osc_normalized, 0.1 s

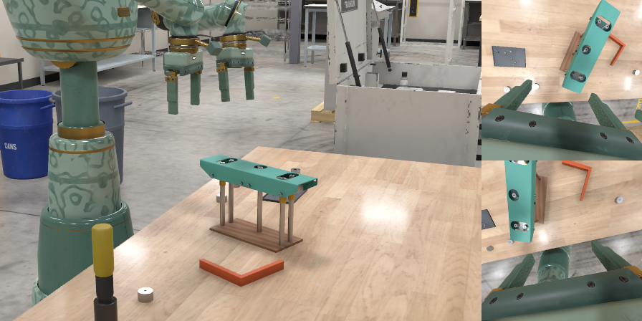R 379 -161 338, 0 0 -100, 0 -100 0, 110. L 427 65 324, 14 -14 -98, -20 -97 11, 110. Base. Camera 1033 -1606 635, -32 91 -26, 94 34 1

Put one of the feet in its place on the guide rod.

[0.000, 0.000, 0.000, 0.000, 0.000, 0.000, -1.00, -0.014, -0.063, -0.022, -0.016, 0.009, -0.039, -1.00, 0.000, 0.000, 0.000]
